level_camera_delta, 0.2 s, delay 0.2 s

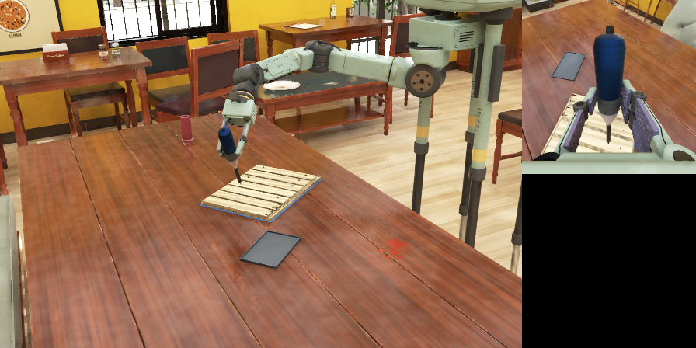R -109 517 1403, -22 64 -74, -96 -2 28, 37. Base. Camera 690, -2 39 92, 100 5 0

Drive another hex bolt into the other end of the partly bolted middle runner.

R470496547478529508483 B500500500
